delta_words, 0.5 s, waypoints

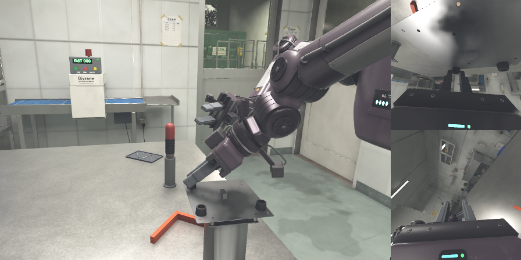R 24 139 691, -60 -6 -79, -39 89 23, 30. L 0 233 498, -69 70 18, -25 0 -97, 17. Base. Camera 447, 1 25 97, 100 -3 0

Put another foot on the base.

R right 0 tipaway 0 L down 1 close 17 B500500500
